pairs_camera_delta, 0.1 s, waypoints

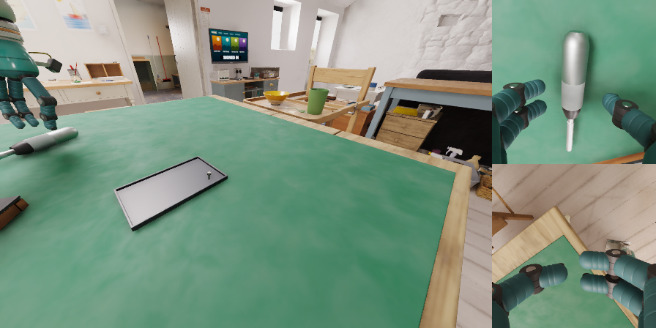R 402 -108 193, 0 84 55, 12 54 -83, 10, tips 0 -14 130, 12 13 131, -12 13 131. L -460 -94 361, -4 92 40, 97 13 -19, 56, tips 0 37 145, 12 -36 146, -12 -36 147. Base. Camera 176, 0 -84 -54

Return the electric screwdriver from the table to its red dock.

R: rotation rx=-0.6 ry=+0.1 rz=+0.0 grip=+1 thumb thumb_x=+0 thumb_y=-2 thumb_z=+0 index index_x=+0 index_y=-1 index_z=+0 middle middle_x=+0 middle_y=+0 middle_z=+0 | L: position x=+0 y=+17 z=+13 rotation rx=+0.3 ry=-0.1 rz=+0.0 grip=-1 thumb thumb_x=+0 thumb_y=+0 thumb_z=+0 index index_x=+0 index_y=+0 index_z=+0 middle middle_x=+0 middle_y=+0 middle_z=+0 | base forward=+0 left=+0 turn_left=+0.0
